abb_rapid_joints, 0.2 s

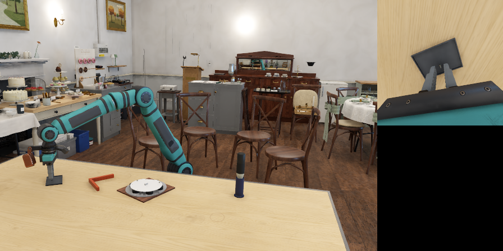R joints 62 24 85 0 70 26, 442 -729 34, 0 0 -100, 100 3 1, 19. Base. Camera 2099 -322 671, -96 17 -23, 18 98 2
MoveAbsJ [62.4,24.3,85.3,0.0,70.1,25.9], vmax, fine, tool0;
g_MoveTo 19.2;
Set_base [0.0,0.0,0.0];

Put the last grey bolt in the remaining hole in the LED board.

MoveAbsJ [62.3,24.6,85.8,0.0,69.4,25.4], vmax, fine, tool0;
g_MoveTo 16.2;
